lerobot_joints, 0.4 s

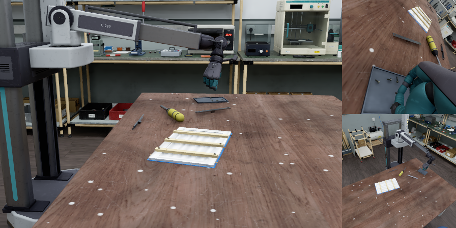R joints -7 80 269 -25 -95 109, 760 10 801, -6 16 -99, -22 -96 -14, 0, tips 18 44 103, 20 55 102, 7 33 72, -8 29 65, -17 31 58. Torso joints 645. Base. Camera 702 -1774 1165, -8 96 -26, 100 8 0
{"j1.pos": -6.8, "j2.pos": 80.0, "j3.pos": 269.0, "j4.pos": -25.5, "j5.pos": -94.6, "j6.pos": 109.1, "grip.pos": 0, "thumb_x.pos": 18.2, "thumb_y.pos": 43.6, "thumb_z.pos": 102.6, "index_x.pos": 19.5, "index_y.pos": 54.8, "index_z.pos": 102.1, "middle_x.pos": 7.0, "middle_y.pos": 32.5, "middle_z.pos": 72.0, "ring_x.pos": -7.8, "ring_y.pos": 29.1, "ring_z.pos": 64.8, "little_x.pos": -17.1, "little_y.pos": 31.1, "little_z.pos": 57.9, "t1.pos": 645.0, "forward.pos": 0.0, "left.pos": 0.0, "turn_left.pos": 0.0}

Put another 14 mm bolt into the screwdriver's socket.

{"j1.pos": -5.4, "j2.pos": 79.6, "j3.pos": 227.4, "j4.pos": -27.0, "j5.pos": -87.4, "j6.pos": 99.1, "grip.pos": 0, "thumb_x.pos": 18.4, "thumb_y.pos": 46.0, "thumb_z.pos": 101.3, "index_x.pos": 20.1, "index_y.pos": 52.9, "index_z.pos": 100.9, "middle_x.pos": 6.9, "middle_y.pos": 32.7, "middle_z.pos": 71.4, "ring_x.pos": -8.6, "ring_y.pos": 29.4, "ring_z.pos": 63.1, "little_x.pos": -16.8, "little_y.pos": 31.2, "little_z.pos": 59.3, "t1.pos": 645.0, "forward.pos": 0.1, "left.pos": 0.2, "turn_left.pos": 0.0}
